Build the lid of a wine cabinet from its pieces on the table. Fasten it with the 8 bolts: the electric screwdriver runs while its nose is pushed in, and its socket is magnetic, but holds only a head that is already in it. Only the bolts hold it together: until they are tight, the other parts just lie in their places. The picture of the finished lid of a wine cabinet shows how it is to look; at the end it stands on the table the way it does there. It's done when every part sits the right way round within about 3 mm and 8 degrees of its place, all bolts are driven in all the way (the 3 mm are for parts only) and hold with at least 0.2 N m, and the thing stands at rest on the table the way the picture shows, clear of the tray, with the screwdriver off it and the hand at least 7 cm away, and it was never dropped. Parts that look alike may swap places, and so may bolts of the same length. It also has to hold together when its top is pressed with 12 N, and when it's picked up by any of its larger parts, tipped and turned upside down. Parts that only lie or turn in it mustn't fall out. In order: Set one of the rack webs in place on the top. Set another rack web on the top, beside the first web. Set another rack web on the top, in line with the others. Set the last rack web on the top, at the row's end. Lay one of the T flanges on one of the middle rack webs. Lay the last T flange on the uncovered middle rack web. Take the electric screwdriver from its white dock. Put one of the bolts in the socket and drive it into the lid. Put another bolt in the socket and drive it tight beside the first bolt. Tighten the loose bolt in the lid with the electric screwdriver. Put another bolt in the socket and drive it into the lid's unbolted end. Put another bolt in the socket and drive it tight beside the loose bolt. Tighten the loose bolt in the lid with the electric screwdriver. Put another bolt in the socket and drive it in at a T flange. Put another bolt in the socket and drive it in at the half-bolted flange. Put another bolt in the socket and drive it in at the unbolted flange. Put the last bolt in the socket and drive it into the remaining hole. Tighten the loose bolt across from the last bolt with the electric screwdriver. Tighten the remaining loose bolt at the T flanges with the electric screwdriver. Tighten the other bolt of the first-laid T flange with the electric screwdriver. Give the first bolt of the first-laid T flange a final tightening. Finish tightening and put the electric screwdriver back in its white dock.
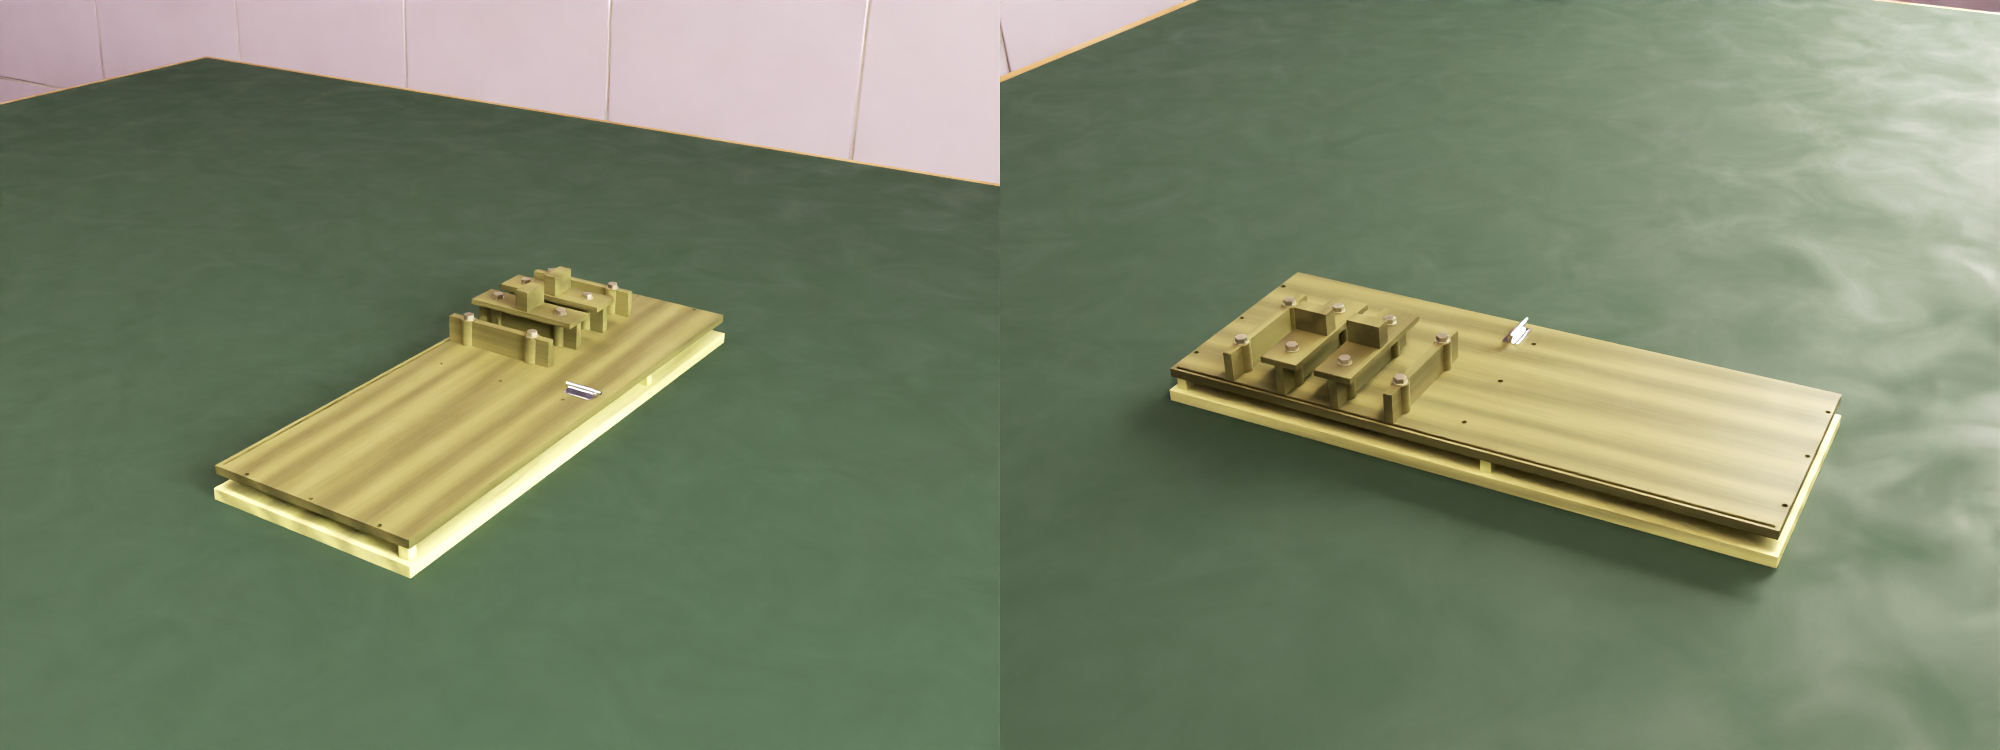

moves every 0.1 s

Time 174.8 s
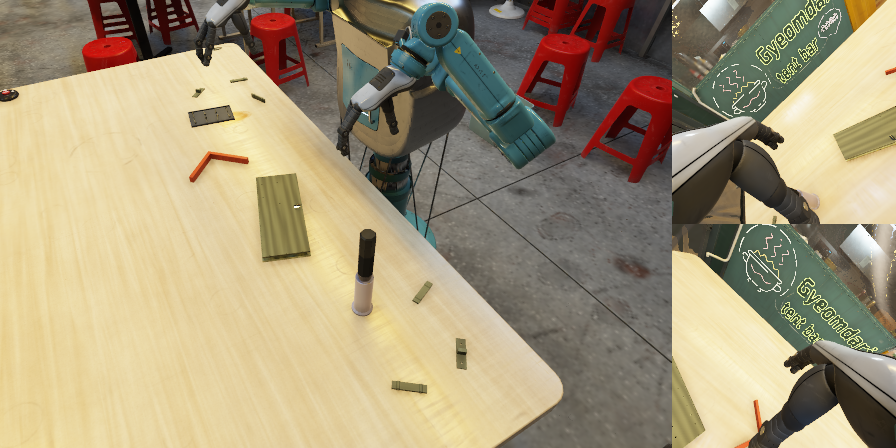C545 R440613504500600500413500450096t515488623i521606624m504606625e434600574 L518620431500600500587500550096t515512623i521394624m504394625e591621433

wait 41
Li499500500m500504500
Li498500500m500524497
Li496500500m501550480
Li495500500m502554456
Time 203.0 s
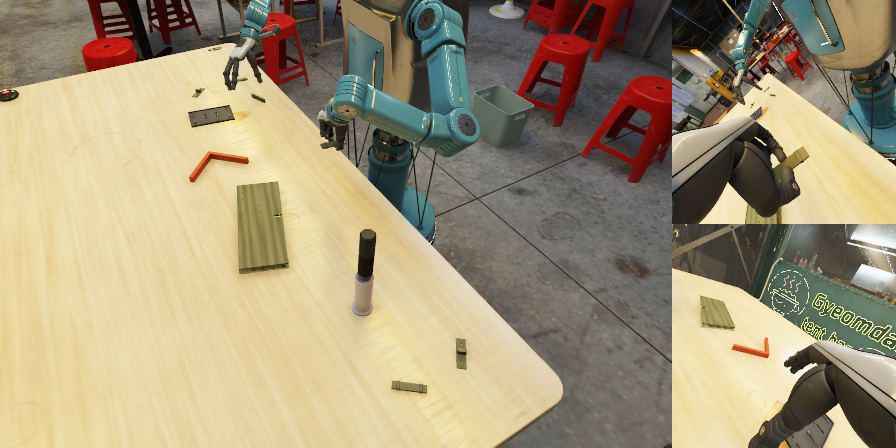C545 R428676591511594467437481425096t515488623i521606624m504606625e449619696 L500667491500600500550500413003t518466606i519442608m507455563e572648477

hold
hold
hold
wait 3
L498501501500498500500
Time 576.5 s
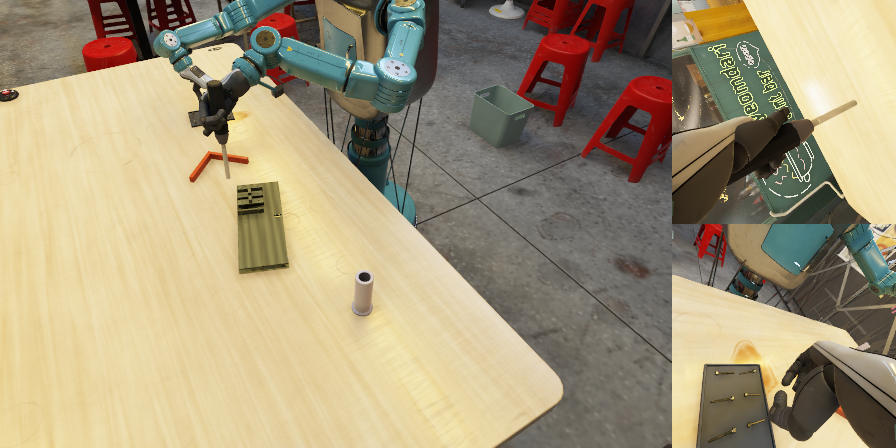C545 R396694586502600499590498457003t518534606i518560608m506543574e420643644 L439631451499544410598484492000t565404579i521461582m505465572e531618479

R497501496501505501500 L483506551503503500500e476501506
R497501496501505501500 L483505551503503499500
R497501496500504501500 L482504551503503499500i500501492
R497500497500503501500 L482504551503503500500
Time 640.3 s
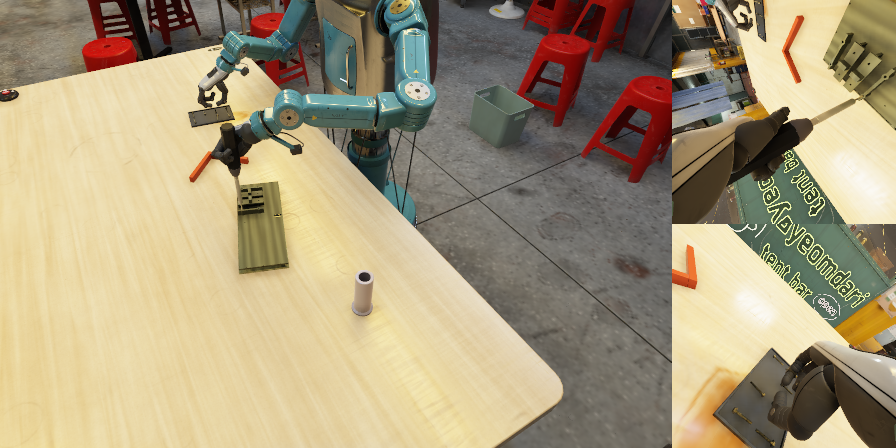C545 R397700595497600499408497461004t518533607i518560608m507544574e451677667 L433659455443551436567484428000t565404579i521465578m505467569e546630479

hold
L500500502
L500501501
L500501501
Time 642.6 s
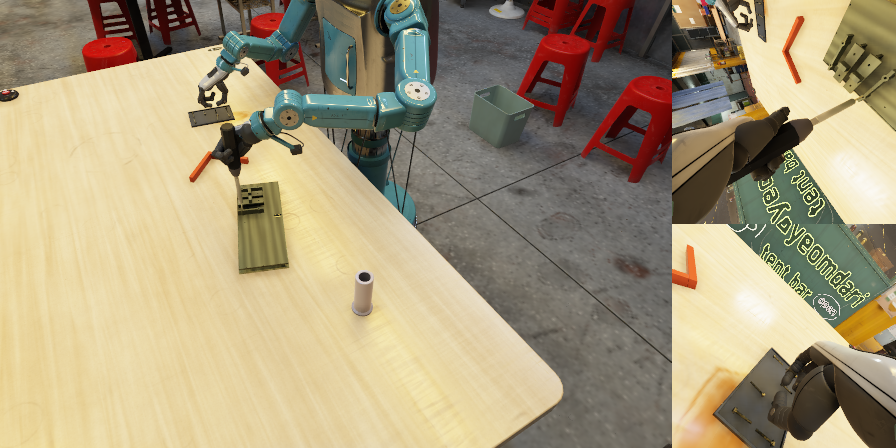C545 R397700595497600499408497461004t518533607i518560608m507544574e451677667 L433659455443551436567484427000t565404579i521465578m505467569e545631479

hold
hold
hold
L499499500
L499498500
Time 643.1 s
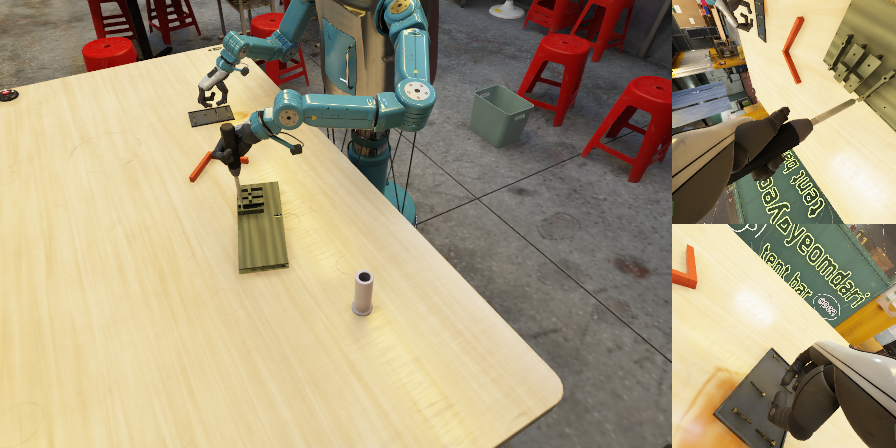C545 R397700595497600499408497461004t518533607i518560608m507544574e451677667 L433659455443552436567484427000t565404579i521465578m505467569e545631479

hold
hold
hold
hold
hold
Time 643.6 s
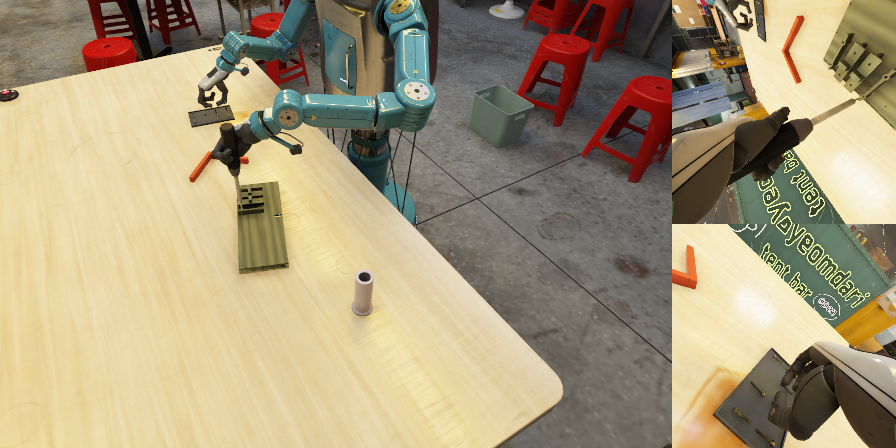C545 R397700595497600499408497461004t518533607i518560608m507544574e451677667 L433659455443551436567484427000t565404579i521465578m505467569e545631479

hold
hold
hold
hold
hold
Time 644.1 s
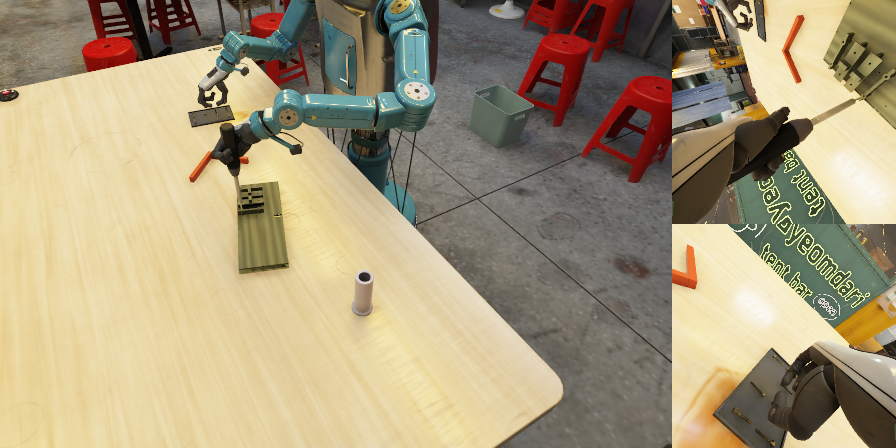C545 R397700595497600499408497461004t518533607i518560608m507544574e451677667 L433659455443551436567484428000t565404579i521465578m505467569e545631479

hold
hold
hold
hold
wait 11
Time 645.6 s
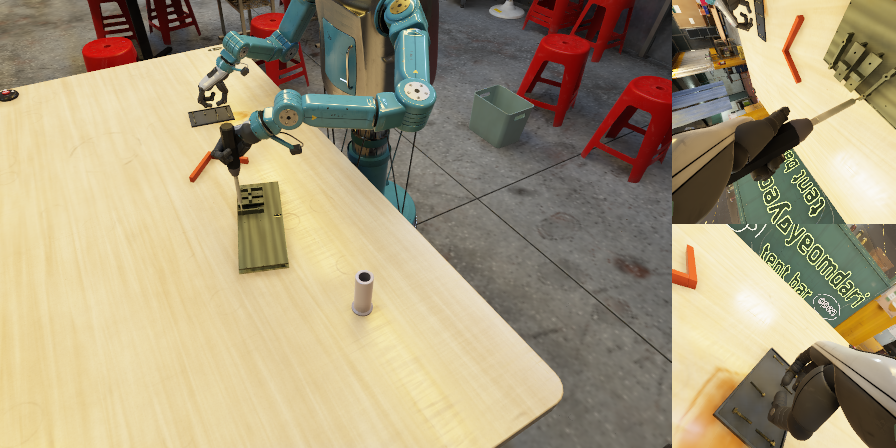C545 R397700595497600499408497461004t518533607i518560608m507544574e451677667 L433659455443551436567484428000t565404579i521465578m505467569e545631479

hold
L501499500
L502499501
hold
L502500501
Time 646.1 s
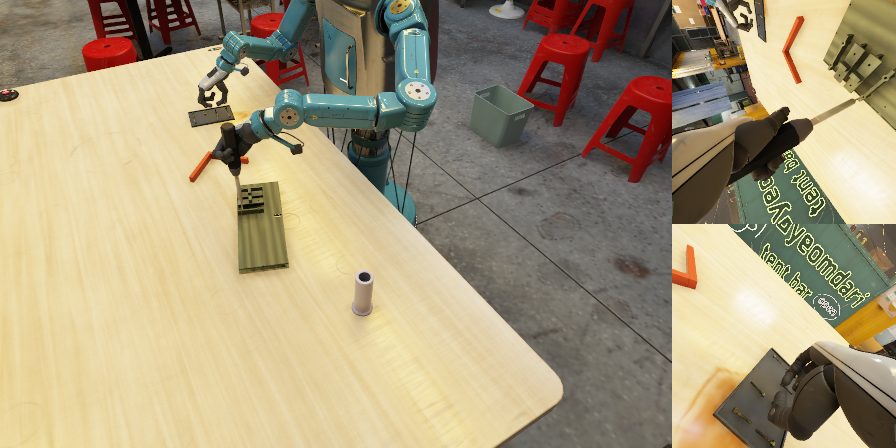C545 R397700595497600499408497461004t518533607i518560608m507544574e451677667 L433659455443551436567484427000t565404579i521465578m505467569e546630479

L501501500
L501501500
L501501500
hold
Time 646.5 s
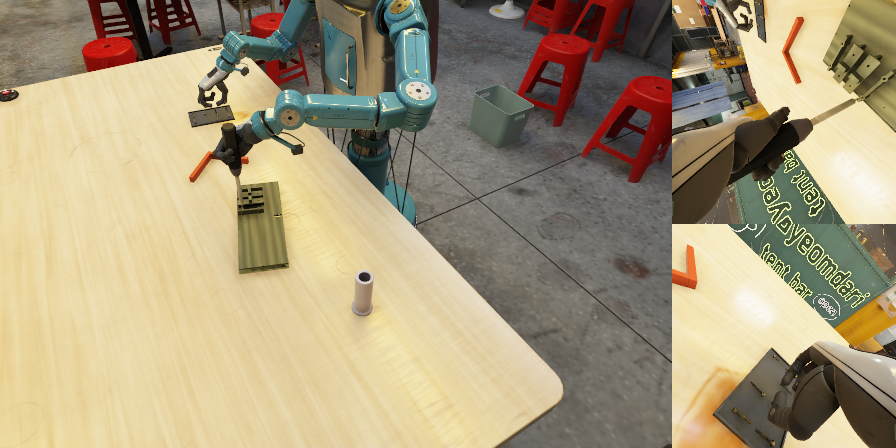C545 R397700595497600499408497461004t518533607i518560608m507544574e451677667 L434659455443551436567484427000t565404579i521465578m505467569e546630479

hold
L500501500
hold
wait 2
L500500500
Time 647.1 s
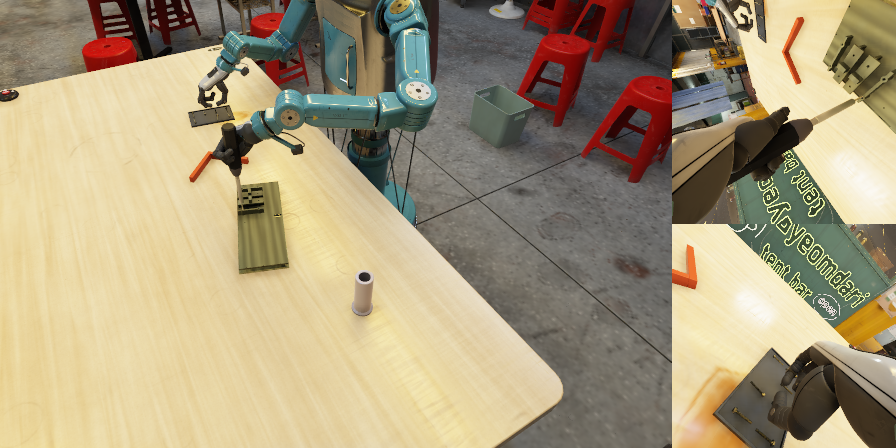C545 R397700595497600499408497461004t518533607i518560608m507544574e451677667 L434659455443551436567484427000t565404579i521465578m505467569e546630479

L500498500
L499498500
L499498499
L499499499
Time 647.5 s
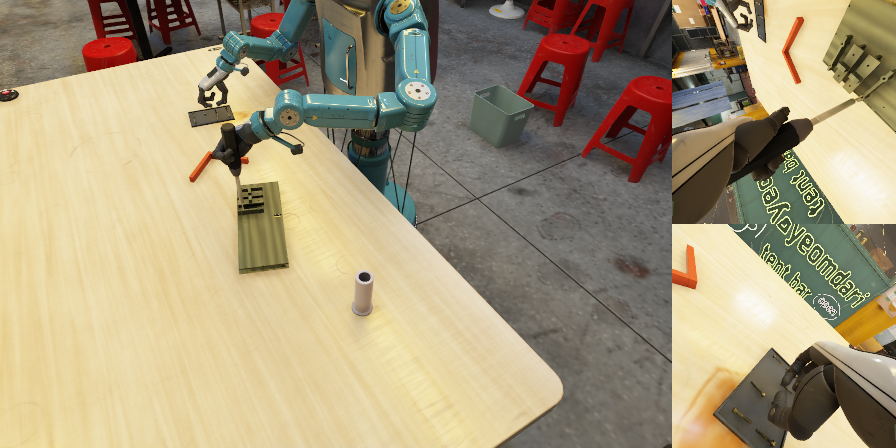C545 R397700595497600499408497461004t518533607i518560608m507544574e451677667 L434659455443551436567484427000t565404579i521465578m505467569e546630479

L499500500
L499501501
hold
L500502500
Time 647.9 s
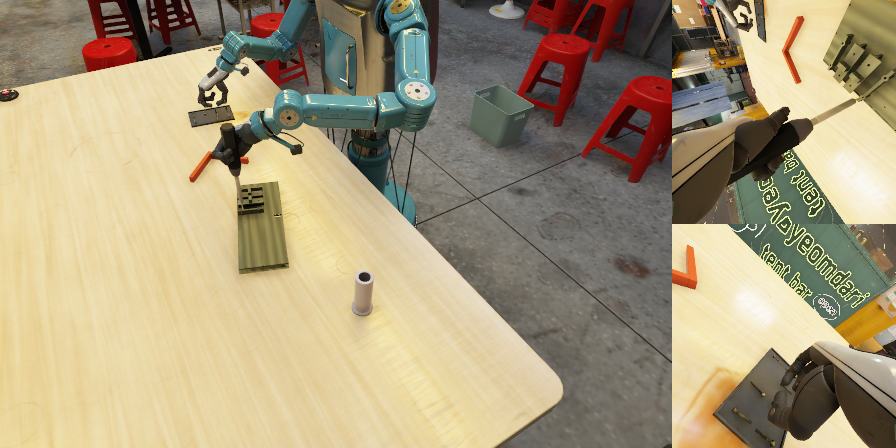C545 R397700595497600499408497461004t518533607i518560608m507544574e451677667 L433659455443551436567484427000t565404579i521465578m505467569e545631479

hold
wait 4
L500501500
L499499500
L499498500
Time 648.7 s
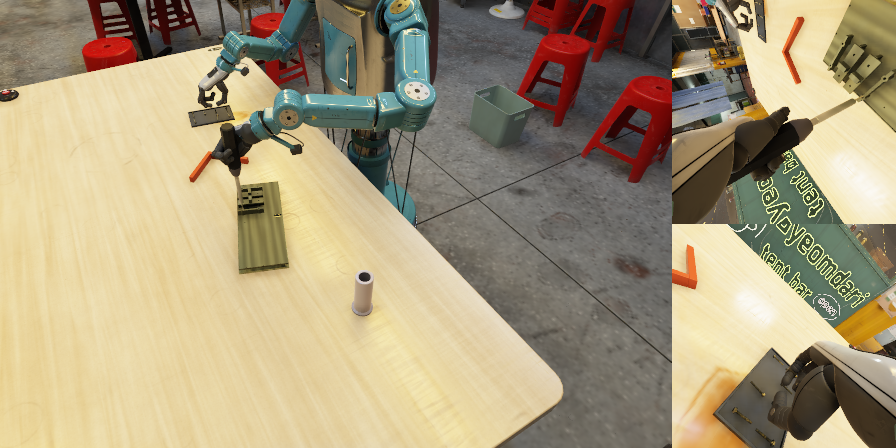C545 R397700595497600499408497461004t518533607i518560608m507544574e451677667 L433659455443552436567484427000t565404579i521465578m505467569e545631479

hold
L500498500
hold
hold
hold
